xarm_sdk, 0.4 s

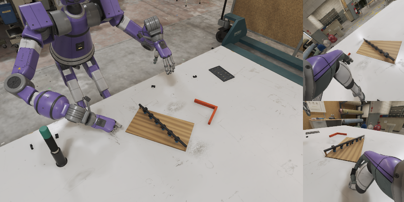R 560 -87 774, -27 46 -84, 87 50 0, 7, tips 18 31 106, 18 62 107, 6 45 63, -10 43 56. L 500 262 948, 0 0 -100, -100 0 0, 96, tips 15 12 123, 21 -106 124, 4 -106 125, -13 -107 122. Base. Camera 1214 -354 1596, -57 44 -69, 61 80 1
right.set_servo_cartesian([560.4, -86.8, 774.2, -179.7, -32.4, 119.6])
right.set_gripper_position(65)
right.move_thumb(17.7, 31.4, 105.8)
right.move_index(17.9, 62.2, 106.8)
right.move_middle(6.4, 45.1, 62.5)
right.move_ring(-10.4, 43.1, 55.6)
left.set_servo_cartesian([500.3, 261.7, 948.2, -180.0, 0.1, -89.9])
left.set_gripper_position(850)
left.move_thumb(15.0, 12.0, 123.1)
left.move_index(21.1, -105.7, 124.2)
left.move_middle(4.0, -106.2, 125.3)
left.move_ring(-12.6, -106.9, 121.5)
base.move(0.0, 0.0, 0.0)

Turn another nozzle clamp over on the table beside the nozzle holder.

right.set_servo_cartesian([561.2, -87.5, 760.2, -179.8, -33.7, 119.7])
right.set_gripper_position(0)
right.move_thumb(17.7, 37.4, 104.6)
right.move_index(18.7, 56.8, 104.3)
right.move_middle(6.4, 44.9, 63.2)
right.move_ring(-10.4, 43.0, 55.7)
left.set_servo_cartesian([500.3, 261.6, 948.1, -180.0, 0.1, -89.9])
base.move(0.1, 0.1, 0.0)
